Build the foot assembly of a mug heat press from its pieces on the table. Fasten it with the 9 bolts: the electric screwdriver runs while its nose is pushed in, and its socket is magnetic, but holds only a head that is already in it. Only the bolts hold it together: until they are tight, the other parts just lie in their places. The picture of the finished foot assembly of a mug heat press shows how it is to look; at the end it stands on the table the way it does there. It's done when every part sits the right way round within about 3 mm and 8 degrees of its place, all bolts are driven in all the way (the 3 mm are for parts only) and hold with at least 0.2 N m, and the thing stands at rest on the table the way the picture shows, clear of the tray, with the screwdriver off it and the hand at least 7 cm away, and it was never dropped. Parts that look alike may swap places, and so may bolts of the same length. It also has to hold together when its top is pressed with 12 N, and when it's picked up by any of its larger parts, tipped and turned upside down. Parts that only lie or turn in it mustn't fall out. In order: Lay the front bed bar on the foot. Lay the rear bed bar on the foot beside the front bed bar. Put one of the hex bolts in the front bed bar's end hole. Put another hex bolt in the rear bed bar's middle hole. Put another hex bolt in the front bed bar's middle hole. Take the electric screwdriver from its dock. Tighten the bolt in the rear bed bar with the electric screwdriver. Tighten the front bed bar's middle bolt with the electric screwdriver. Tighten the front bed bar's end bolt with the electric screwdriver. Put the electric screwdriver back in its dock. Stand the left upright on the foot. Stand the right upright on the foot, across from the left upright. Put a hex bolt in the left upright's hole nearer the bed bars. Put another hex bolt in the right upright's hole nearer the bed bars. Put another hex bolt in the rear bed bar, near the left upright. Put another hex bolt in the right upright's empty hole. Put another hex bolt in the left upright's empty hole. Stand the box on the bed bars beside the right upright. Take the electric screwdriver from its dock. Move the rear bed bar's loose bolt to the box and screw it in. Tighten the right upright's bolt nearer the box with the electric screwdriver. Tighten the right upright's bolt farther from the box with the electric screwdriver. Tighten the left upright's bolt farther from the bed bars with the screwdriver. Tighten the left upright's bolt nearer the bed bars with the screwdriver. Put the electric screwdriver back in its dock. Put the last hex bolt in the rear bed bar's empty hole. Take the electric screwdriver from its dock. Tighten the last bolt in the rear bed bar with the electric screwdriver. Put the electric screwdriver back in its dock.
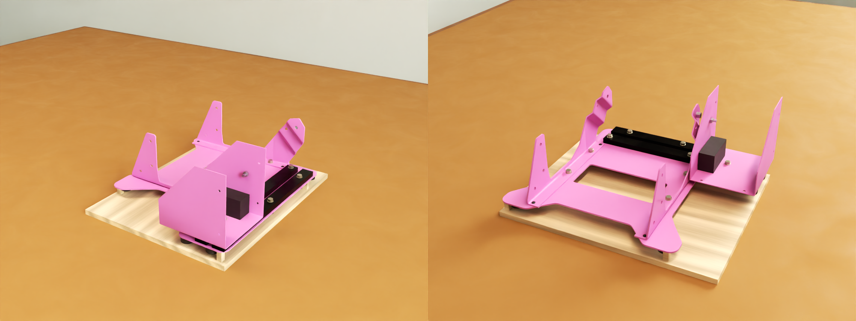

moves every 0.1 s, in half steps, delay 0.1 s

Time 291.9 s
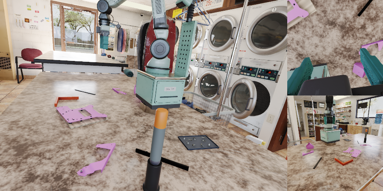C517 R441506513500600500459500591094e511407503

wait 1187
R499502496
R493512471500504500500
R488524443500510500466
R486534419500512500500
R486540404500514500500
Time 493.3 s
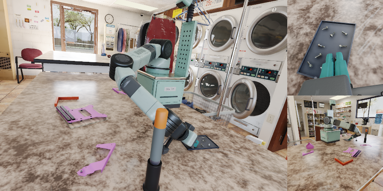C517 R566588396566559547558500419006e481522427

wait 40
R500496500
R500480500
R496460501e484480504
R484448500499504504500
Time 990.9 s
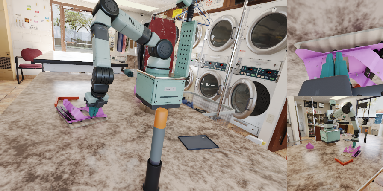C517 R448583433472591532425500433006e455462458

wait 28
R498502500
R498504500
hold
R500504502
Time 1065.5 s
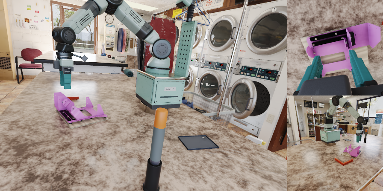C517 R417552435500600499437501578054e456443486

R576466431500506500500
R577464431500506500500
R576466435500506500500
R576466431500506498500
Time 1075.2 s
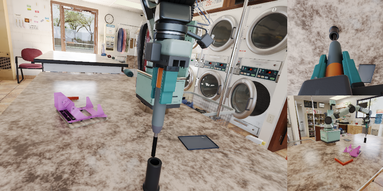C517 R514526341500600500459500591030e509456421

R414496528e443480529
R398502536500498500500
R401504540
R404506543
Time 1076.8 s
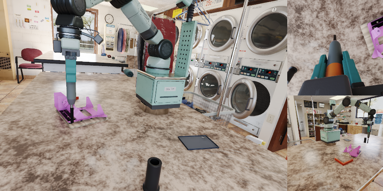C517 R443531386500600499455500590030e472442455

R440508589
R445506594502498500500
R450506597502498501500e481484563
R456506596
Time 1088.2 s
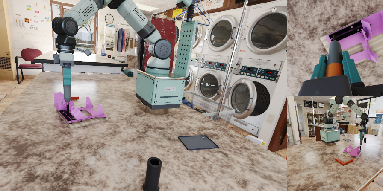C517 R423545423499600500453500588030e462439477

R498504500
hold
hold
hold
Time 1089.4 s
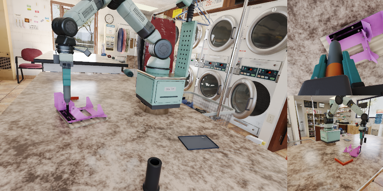C517 R423545423500600500453500588030e461439477

R500484500
R499472496e504492509
R497464497
R498464500
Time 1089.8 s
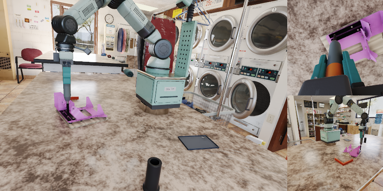C517 R423542422499600500453500588030e462438478

R500472500
hold
hold
hold
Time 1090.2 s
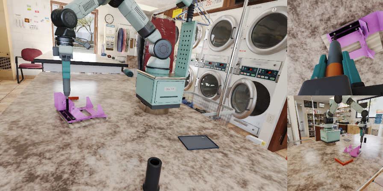C517 R423538423499600500453500588030e463436479

hold
hold
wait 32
R500502500
R500512498
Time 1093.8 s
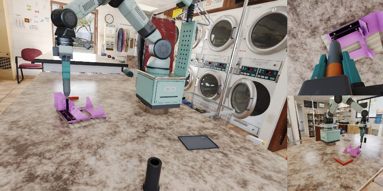C517 R423538423499600500453500588030e463436479

R500520498
R502524500
R502520500
R501518498
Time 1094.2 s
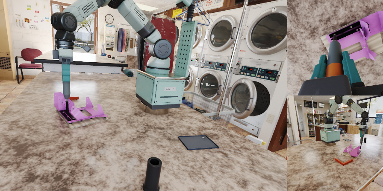C517 R422541422499600500453500588030e462438478

R500514498
R500510500
R498506500
R500504500
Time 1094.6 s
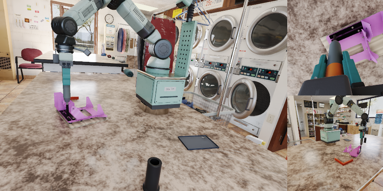C517 R423545422499600500453500588030e461439477

R500502500
R500502502
hold
hold
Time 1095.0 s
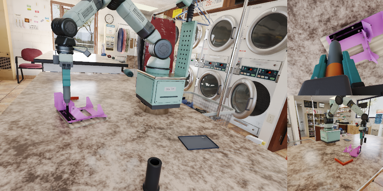C517 R423546422499600500453500588030e461440477

R500502500
hold
hold
hold
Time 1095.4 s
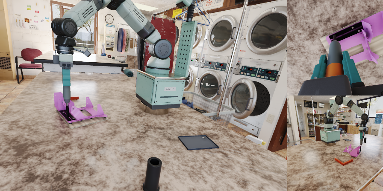C517 R423546422499600500453500588030e461440477

hold
hold
R500498500
R502492500
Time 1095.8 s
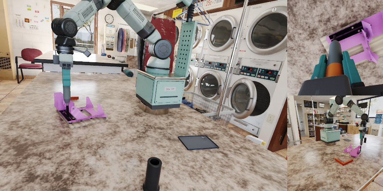C517 R423546422499600500453500588030e461440477

R500484500
R500474500
R498468500
R498464500
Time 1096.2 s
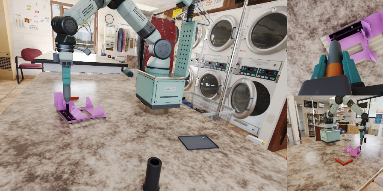C517 R423543422500600500453500588030e462438478

R498468500
R500480498
hold
hold
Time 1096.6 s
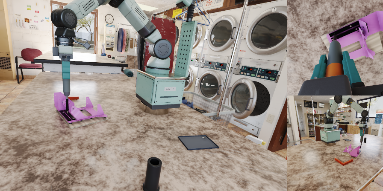C517 R422538422499600500453500588030e463436479

hold
hold
hold
hold
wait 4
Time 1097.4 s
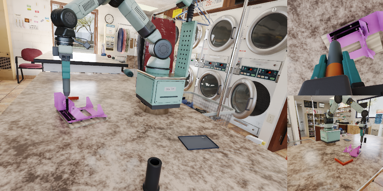C517 R422537422499600500453500588030e463436479

hold
hold
hold
hold
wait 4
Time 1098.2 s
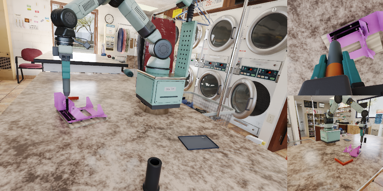C517 R422537422499600500453500588030e463436479

hold
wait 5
R500494500
R499476502
R496454507
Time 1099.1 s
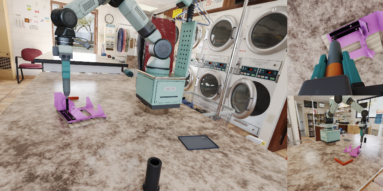C517 R423537422500600500453500588030e464436479

R483438523500498500500
R471436540
R456440561500496500500e504484547
R448452573500494500500
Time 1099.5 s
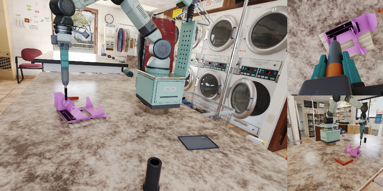C517 R418525428500600500452500588030e466432483

R446470582
R452488578500496500500
R458514572500496500500
R469538557500496500500
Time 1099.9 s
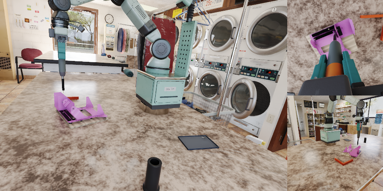C517 R408520444500600500449500586030e466431493

R482560534
R491570513
R500564502e475528500
R502546500
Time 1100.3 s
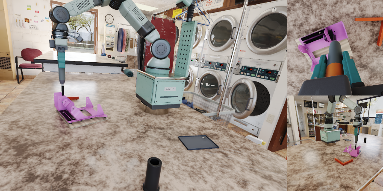C517 R404533450500600500448500585030e461435496

R502524500
R502508500
hold
hold
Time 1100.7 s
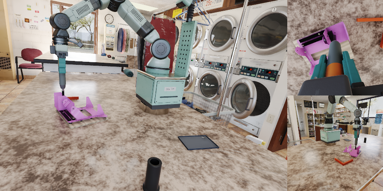C517 R405538450500600500448500585030e458438496

hold
hold
hold
hold
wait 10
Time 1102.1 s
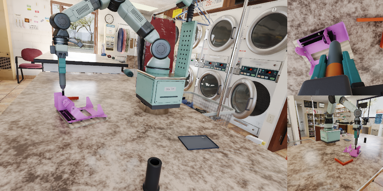C517 R405538450500600500448500585030e458438496

hold
hold
hold
hold
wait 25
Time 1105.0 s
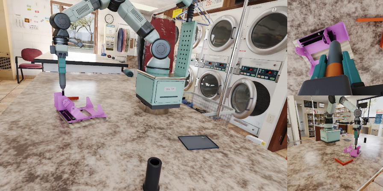C517 R405538450500600500448500585030e458438496

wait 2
R498504499
R496512499
R496518499
R498518500
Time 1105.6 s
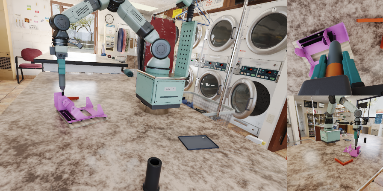C517 R404540450500600500448500585030e458439496

R500514500
R502508500
R502504500
R500502500
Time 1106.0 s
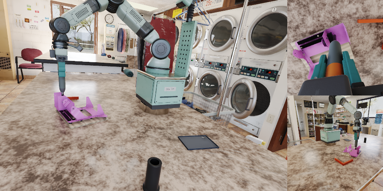C517 R404543450500600500448500585030e457440495

hold
R500500500
hold
R500498500
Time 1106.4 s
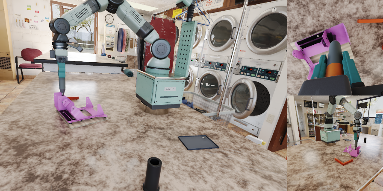C517 R404543450500600500448500585030e456440495

hold
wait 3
R500500498
hold
hold
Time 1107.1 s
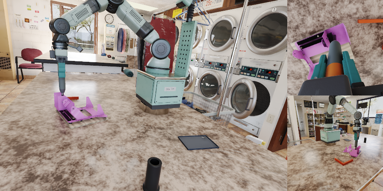C517 R404543450500600500448500585030e456440495

R500500500
hold
R500502502
hold
R498500500
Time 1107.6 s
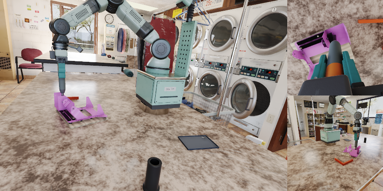C517 R404544450500600500448500585030e456441495

hold
hold
hold
hold
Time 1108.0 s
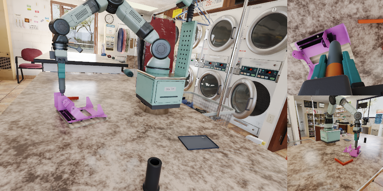C517 R404544450500600500448500585030e456441495

hold
hold
hold
hold
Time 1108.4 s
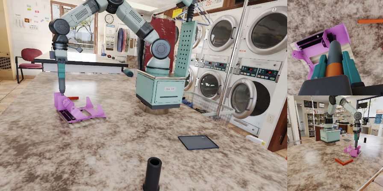C517 R404544450500600500448500585030e456441495

hold
R502500500
hold
R502500500
R502500500
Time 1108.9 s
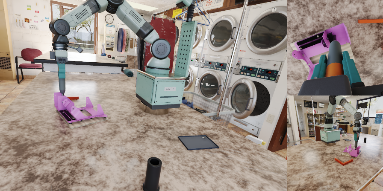C517 R404544450500600500448500585030e456441495

R502502500
R500504500
R500504502
R500504502
